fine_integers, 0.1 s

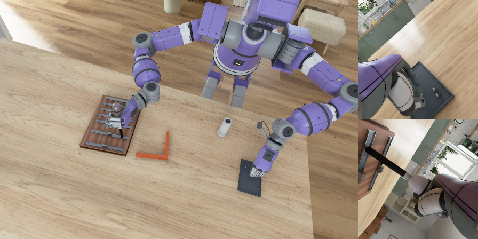R 636 -478 158, 38 -92 -6, 92 39 -5, 0, tips 35 64 102, 20 38 68, 6 37 67, -10 33 62. L 583 155 23, 5 -1 -100, -97 22 -5, 1, tips 18 -35 106, 18 -59 108, 6 -43 74, -10 -40 66. Base. Camera 1077 -156 902, -59 -5 -81, -26 96 13
63613,-47798,15777,9183,14536,-9260,0,3536,6421,10210,2026,3780,6784,570,3655,6749,-950,3332,6198,58289,15480,2336,-19366,24323,-590,82,1774,-3527,10645,1824,-5890,10762,650,-4329,7405,-1031,-3984,6646,0,0,0

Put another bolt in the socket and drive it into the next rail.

63616,-47766,15458,9112,14503,-9303,0,3477,6552,10131,2174,4584,5687,614,4353,5947,-1043,4227,5488,58320,15461,2334,-19367,24325,-586,78,1779,-3535,10645,1814,-5874,10749,641,-4365,7372,-1033,-3984,6657,-2,-3,0
